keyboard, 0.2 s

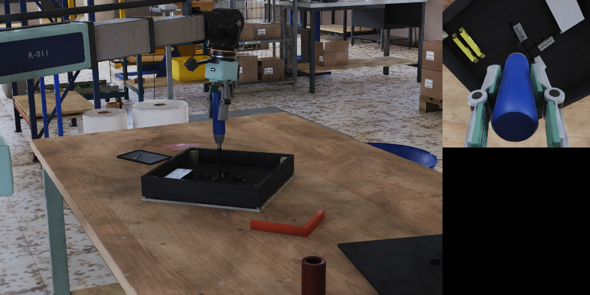R -18 376 1829, -11 99 -9, -61 1 80, 31. Base. Camera 583, -1 25 97, 100 2 0

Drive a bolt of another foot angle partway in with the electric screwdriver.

> f2 x10
